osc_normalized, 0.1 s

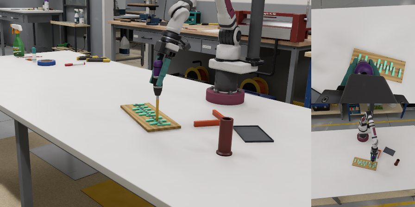R 481 69 922, 34 -7 -94, -17 -99 1, 33. Camera 1346 1030 1213, -64 -71 -27, -75 66 2

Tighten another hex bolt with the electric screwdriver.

[0.005, 0.026, 0.000, -0.039, 0.008, -0.002, 0.34]
